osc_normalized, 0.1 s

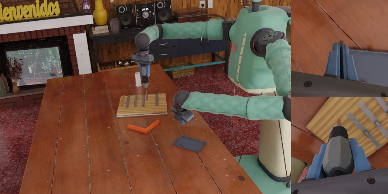R 694 -125 1003, 0 0 -100, 70 -71 0, 34. L 585 264 852, -12 -52 -84, -51 76 -40, 2. Camera 1000 1741 1659, -14 -91 -39, -98 19 -8

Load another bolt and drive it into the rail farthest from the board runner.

[-0.060, 0.111, 0.042, 0.000, 0.000, 0.001, 1.00, -0.041, -0.067, 0.053, -0.162, 0.186, 0.143, 1.00]
